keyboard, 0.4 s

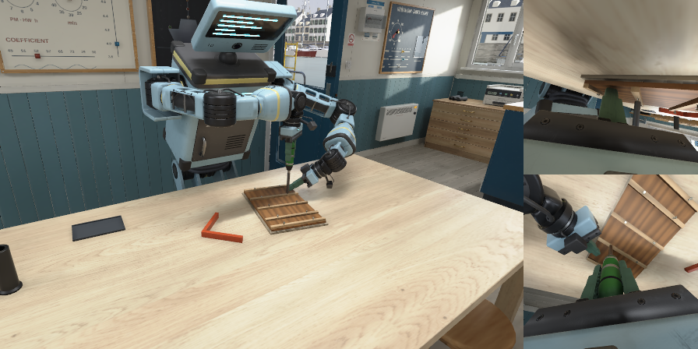R 120 383 1159, 0 100 0, -43 1 -90, 30. L 137 531 1207, -76 63 13, -18 0 -98, 0. Base. Camera 1321, 1 37 93, 100 -3 0

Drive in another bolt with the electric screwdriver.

R> d2 w4 x29
